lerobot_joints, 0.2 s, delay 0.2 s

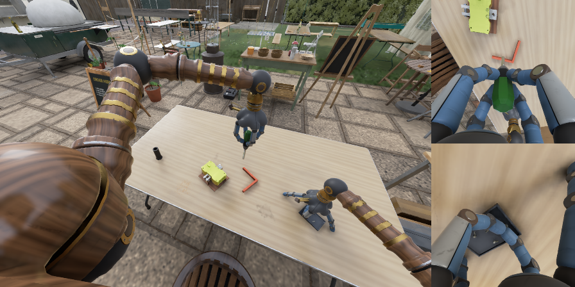R joints 68 58 -106 103 55 -83 65, 590 -333 766, 0 0 -100, 92 -40 0, 0, tips 0 -8 162, 134 0 167, 0 8 162, -133 0 167. L joints 35 105 -96 106 103 -80 -81, 645 84 1133, 0 0 -100, 87 49 0, 25, tips 0 22 178, 22 0 179, 0 -22 178, -22 0 178. Torso joints 391. Base. Head 23 46. Camera 112 30 1637, 64 27 -72, 38 -92 0
{"right_j1.pos": 68.4, "right_j2.pos": 58.3, "right_j3.pos": -106.3, "right_j4.pos": 102.6, "right_j5.pos": 55.2, "right_j6.pos": -82.9, "right_j7.pos": 64.6, "right_grip.pos": 0, "right_thumb_x.pos": 0.0, "right_thumb_y.pos": -7.7, "right_thumb_z.pos": 161.6, "right_index_x.pos": 133.8, "right_index_y.pos": -0.2, "right_index_z.pos": 167.4, "right_middle_x.pos": 0.3, "right_middle_y.pos": 7.6, "right_middle_z.pos": 161.7, "right_ring_x.pos": -133.1, "right_ring_y.pos": 0.0, "right_ring_z.pos": 167.4, "left_j1.pos": 35.0, "left_j2.pos": 104.6, "left_j3.pos": -95.7, "left_j4.pos": 106.3, "left_j5.pos": 102.5, "left_j6.pos": -80.3, "left_j7.pos": -81.2, "left_grip.pos": 13, "left_thumb_x.pos": 0.0, "left_thumb_y.pos": 22.2, "left_thumb_z.pos": 177.8, "left_index_x.pos": 22.3, "left_index_y.pos": 0.3, "left_index_z.pos": 178.7, "left_middle_x.pos": -0.1, "left_middle_y.pos": -22.5, "left_middle_z.pos": 178.0, "left_ring_x.pos": -22.2, "left_ring_y.pos": 0.3, "left_ring_z.pos": 178.3, "t1.pos": 391.0, "forward.pos": 0.0, "left.pos": 0.0, "turn_left.pos": 0.0, "pan.pos": 22.6, "tilt.pos": 45.8}

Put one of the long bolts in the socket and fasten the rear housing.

{"right_j1.pos": 68.6, "right_j2.pos": 58.6, "right_j3.pos": -105.9, "right_j4.pos": 103.5, "right_j5.pos": 55.6, "right_j6.pos": -83.6, "right_j7.pos": 64.8, "right_grip.pos": 0, "right_thumb_x.pos": 0.0, "right_thumb_y.pos": -6.0, "right_thumb_z.pos": 160.4, "right_index_x.pos": 124.9, "right_index_y.pos": -0.2, "right_index_z.pos": 172.4, "right_middle_x.pos": 0.2, "right_middle_y.pos": 4.3, "right_middle_z.pos": 159.5, "right_ring_x.pos": -124.2, "right_ring_y.pos": 0.0, "right_ring_z.pos": 173.0, "left_j1.pos": 35.0, "left_j2.pos": 104.6, "left_j3.pos": -95.7, "left_j4.pos": 106.4, "left_j5.pos": 102.6, "left_j6.pos": -80.3, "left_j7.pos": -81.2, "left_grip.pos": 5, "left_thumb_x.pos": 2.0, "left_thumb_y.pos": -4.8, "left_thumb_z.pos": 160.8, "left_index_x.pos": -17.7, "left_index_y.pos": 1.3, "left_index_z.pos": 149.7, "left_middle_x.pos": -0.1, "left_middle_y.pos": 14.6, "left_middle_z.pos": 152.0, "left_ring_x.pos": 14.8, "left_ring_y.pos": 1.3, "left_ring_z.pos": 152.3, "t1.pos": 391.2, "forward.pos": 0.0, "left.pos": 0.0, "turn_left.pos": 0.0, "pan.pos": 22.5, "tilt.pos": 45.8}
